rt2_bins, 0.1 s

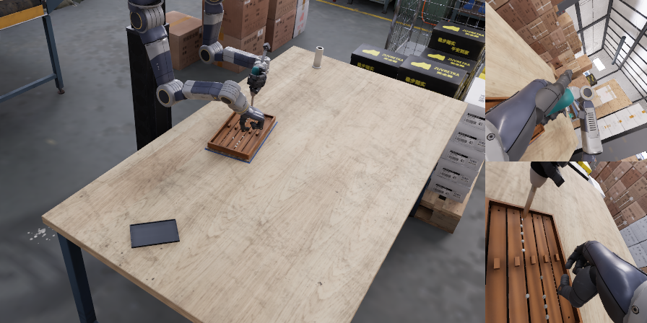R 527 -127 65, 0 0 -100, 48 88 0, 4, tips 18 33 106, 18 61 108, 6 44 75, -10 40 66, -21 39 60. L 422 -28 227, -28 -94 20, -96 29 5, 0, tips 65 -96 78, 21 -45 88, 5 -38 81, -11 -36 75, -30 -55 79. Base. Camera 1277 -1450 1115, -40 68 -62, 83 55 7

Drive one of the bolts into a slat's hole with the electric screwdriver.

0 128 128 128 128 128 128 244 128 128 128 128 128 128 128 128 128 128 128 128 128 128 128 136 134 129 128 128 128 255 128 128 128 128 128 128 128 128 128 128 128 128 128 128 128 128 128 128
